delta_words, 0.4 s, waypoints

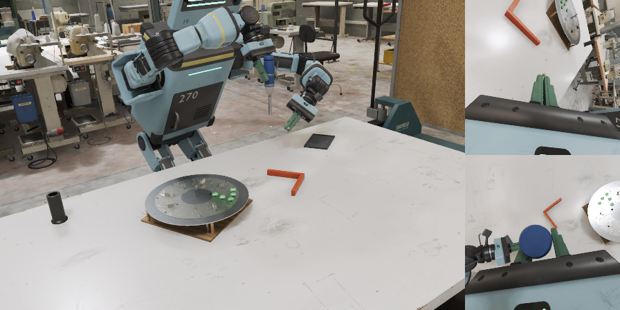R 107 310 1384, 34 87 -37, -74 0 -67, 34. L 182 528 1477, -61 57 -55, -77 -60 22, 2. Base. Camera 645, -2 39 92, 100 6 0

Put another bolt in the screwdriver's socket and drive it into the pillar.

R right 31 down 8 away 38 tipaway 0 close 34 L left 25 up 27 near 21 tipnear 31 cw 15 tipright 10 close 2 B501500500
